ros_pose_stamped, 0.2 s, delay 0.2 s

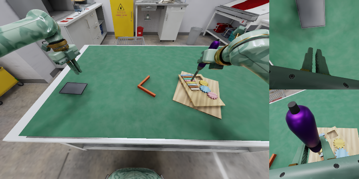R 613 -347 201, 75 -16 -65, -21 -98 0, 30. L 607 308 145, -6 -14 -99, 91 -41 0, 9. Base. Head 0 50. Camera 216 0 452, 65 0 -76, 0 -100 0
right_pose: {position: {x: 0.6129, y: -0.3468, z: 0.2014}, orientation: {x: 0.903, y: -0.094, z: 0.418, w: 0.046}}
right_gripper: {position: 0.0304}
left_pose: {position: {x: 0.6066, y: 0.3077, z: 0.1447}, orientation: {x: 0.837, y: 0.542, z: -0.065, w: 0.043}}
left_gripper: {position: 0.0088}
base: {forward: 0.0000, left: 0.0000, turn_left: 0.000}
head: {pan: 0.001, tilt: 0.867}

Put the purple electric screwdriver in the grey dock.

right_pose: {position: {x: 0.6136, y: -0.3468, z: 0.2057}, orientation: {x: 0.902, y: -0.094, z: 0.419, w: 0.045}}
right_gripper: {position: 0.0004}
left_pose: {position: {x: 0.6064, y: 0.3079, z: 0.1448}, orientation: {x: 0.837, y: 0.541, z: -0.066, w: 0.044}}
left_gripper: {position: 0.0094}
base: {forward: -0.0001, left: 0.0000, turn_left: 0.000}
